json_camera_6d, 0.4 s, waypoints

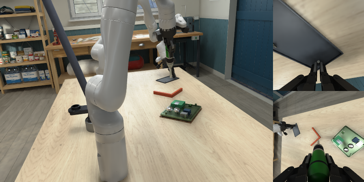R 161 -195 1091, 17 66 73, 21 70 -68, 37. L 274 -121 1652, 43 87 24, 21 -35 91, 6. Camera 1265, -7 -94 -34
{"right": {"position": [0.161, -0.195, 1.091], "rotation": [0.963, -0.268, 0.023, 0.212, 0.703, -0.679], "gripper": 0.037}, "left": {"position": [0.274, -0.121, 1.652], "rotation": [-0.879, 0.340, 0.334, 0.210, -0.353, 0.912], "gripper": 0.006}}

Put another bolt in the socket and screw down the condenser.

{"right": {"position": [0.160, -0.196, 1.091], "rotation": [0.963, -0.269, 0.022, 0.212, 0.704, -0.678], "gripper": 0.028}, "left": {"position": [0.271, -0.119, 1.653], "rotation": [-0.928, 0.226, 0.298, 0.208, -0.348, 0.914], "gripper": 0.009}}
